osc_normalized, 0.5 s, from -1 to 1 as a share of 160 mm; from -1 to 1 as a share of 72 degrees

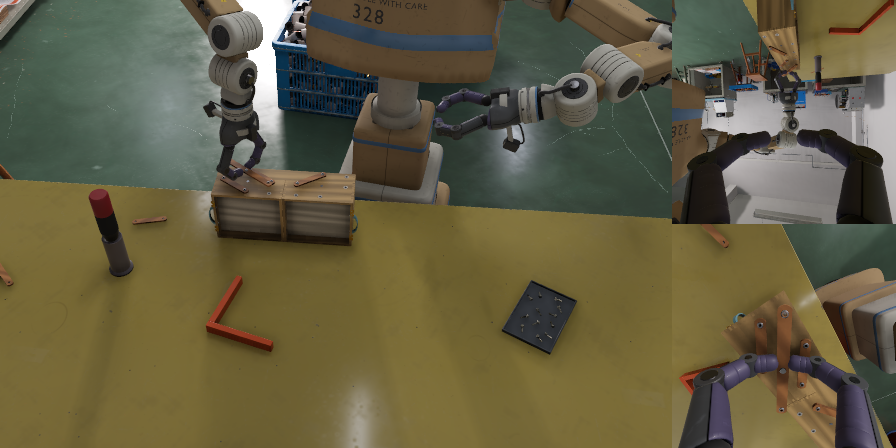R 419 -243 902, 0 0 -100, -91 42 0, 8, tips 0 -14 129, 0 11 130. L 401 122 1098, 0 -95 -31, 100 0 0, 26, tips 0 22 130, 0 -21 131. Base. Camera 1387 184 1781, -69 -17 -70, -25 97 1

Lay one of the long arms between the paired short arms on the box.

[0.006, -0.002, -0.094, 0.008, -0.004, -0.001, 1.00, 0.000, 0.000, 0.000, 0.000, 0.000, 0.000, 0.000, 0.000, 0.000, 0.000, 0.000, 0.000, 0.59, 0.000, 0.000, 0.000, 0.000, 0.000, 0.000, 0.000, 0.000, 0.000]
